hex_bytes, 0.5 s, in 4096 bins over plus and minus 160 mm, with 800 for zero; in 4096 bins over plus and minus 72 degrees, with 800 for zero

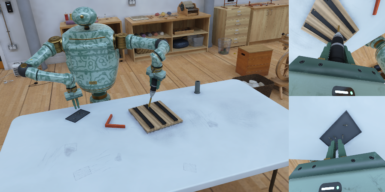R -512 822 1485, 8 100 -1, -88 6 -46, 9. L 29 646 1390, -11 97 22, -81 -22 55, 37. Base. Camera 893, -2 46 89, 100 5 0

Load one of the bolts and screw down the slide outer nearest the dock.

77D8CE9287B07CF875E9966F33480F8B7774604C0A800800800
